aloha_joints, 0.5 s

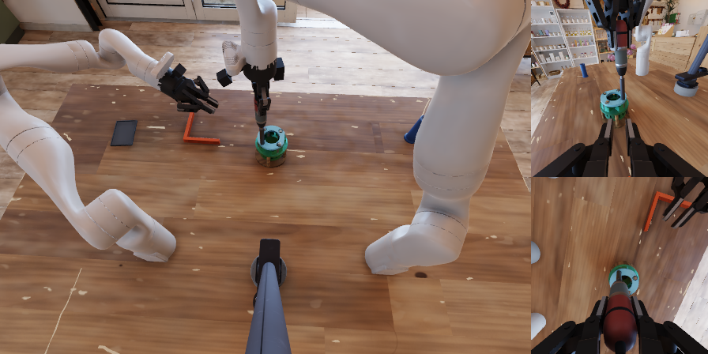R joints 59 26 16 77 -8 77 -118, 381 43 284, 0 0 -100, 97 26 0, 32. L joints -50 74 -68 91 -3 70 111, 452 206 191, -32 -89 -34, -93 36 -6, 17. Camera -97 3 806, 45 2 -89, 5 -100 0
[-0.879, 1.292, -1.180, 1.592, -0.051, 1.223, 1.929, 0.20, 1.032, 0.460, 0.284, 1.348, -0.132, 1.352, -2.055, 0.37]

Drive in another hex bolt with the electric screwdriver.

[-0.879, 1.291, -1.180, 1.592, -0.050, 1.223, 1.929, 0.20, 1.004, 0.475, 0.290, 1.262, -0.132, 1.421, -2.033, 0.00]
